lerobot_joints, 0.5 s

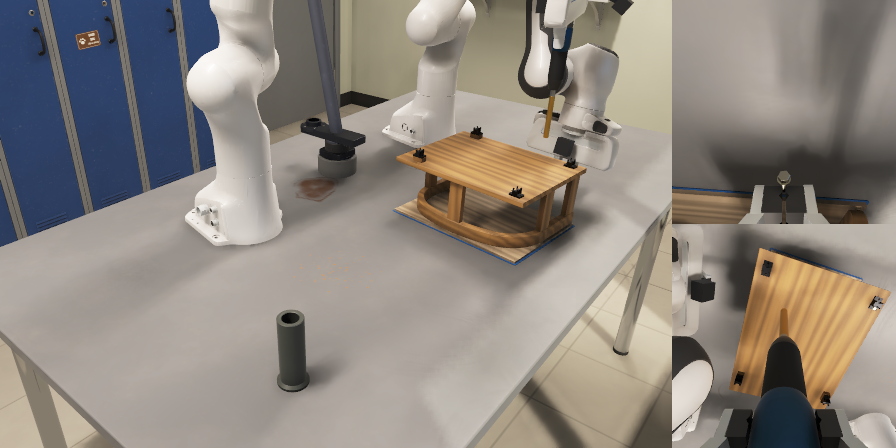R joints 25 9 20 99 -4 72 35, 506 58 390, 1 0 -100, 18 -98 0, 34. L joints -3 19 18 144 23 20 -101, 496 227 61, -6 -22 -97, 100 -6 -5, 2. Camera 939 -1093 620, -58 67 -47, 76 65 0
{"right_j1.pos": 25.2, "right_j2.pos": 9.5, "right_j3.pos": 19.5, "right_j4.pos": 98.6, "right_j5.pos": -3.7, "right_j6.pos": 72.0, "right_j7.pos": 35.2, "right_grip.pos": 43, "left_j1.pos": -3.2, "left_j2.pos": 18.9, "left_j3.pos": 18.2, "left_j4.pos": 143.9, "left_j5.pos": 23.1, "left_j6.pos": 19.7, "left_j7.pos": -100.8, "left_grip.pos": 2}

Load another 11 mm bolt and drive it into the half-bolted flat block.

{"right_j1.pos": 25.2, "right_j2.pos": 9.5, "right_j3.pos": 19.5, "right_j4.pos": 98.4, "right_j5.pos": -3.7, "right_j6.pos": 72.2, "right_j7.pos": 35.2, "right_grip.pos": 0, "left_j1.pos": -8.3, "left_j2.pos": 17.5, "left_j3.pos": 21.0, "left_j4.pos": 139.3, "left_j5.pos": 45.5, "left_j6.pos": 34.9, "left_j7.pos": -79.3, "left_grip.pos": 0}
